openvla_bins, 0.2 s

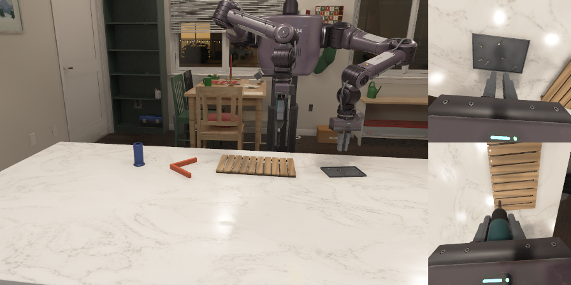R 245 -102 1246, 0 95 30, 16 -30 94, 33. L 508 20 1329, 0 96 29, -100 3 -10, 12. Base. Camera 1273, 0 -95 -30

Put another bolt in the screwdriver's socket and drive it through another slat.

128 128 128 128 128 128 0 126 134 128 128 96 118 27 128 128 128
